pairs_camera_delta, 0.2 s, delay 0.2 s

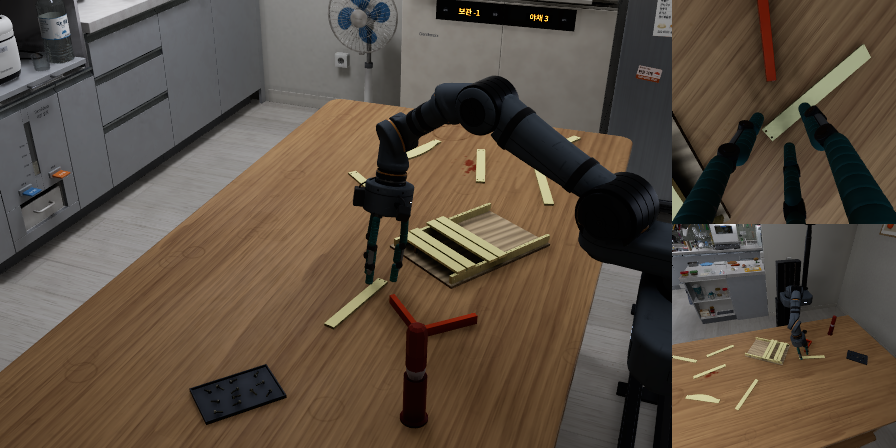R 88 104 1662, -12 95 28, -50 18 -84, 54. Base. Camera 945, -2 -87 -49

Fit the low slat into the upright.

position x=-5 y=-9 z=-19 rotation rx=+7.5 ry=-10.8 rz=-10.2 grip=+1
